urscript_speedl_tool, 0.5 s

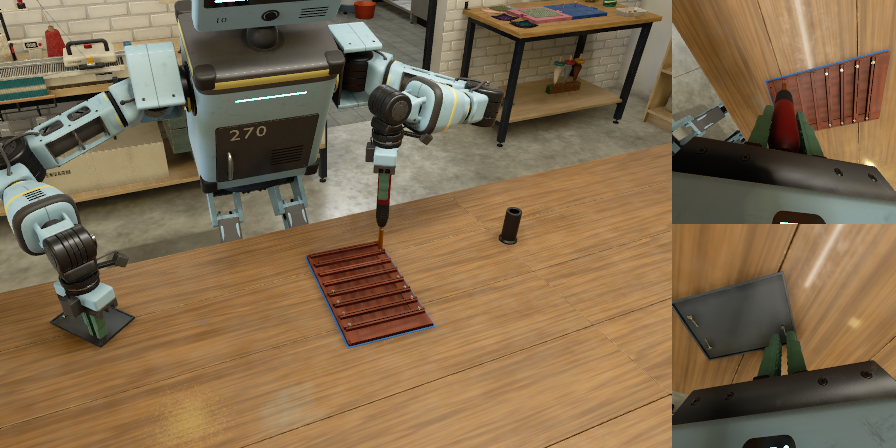R -478 815 794, 1 100 0, 89 0 -46, 9. L 117 653 1084, 0 100 0, -15 0 -99, 30. Base. Camera 1604, 1 57 82, 100 -1 0

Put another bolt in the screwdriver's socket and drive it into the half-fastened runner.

speedl(in_tool([0.000, 0.000, 0.000, 0.00, 0.00, 0.00]), a=5) # right
rq_move(233) # right
speedl(in_tool([0.000, 0.000, 0.002, 0.00, 0.00, 0.00]), a=5) # left
rq_move(254) # left
set_base([0.000, 0.000, 0.000])
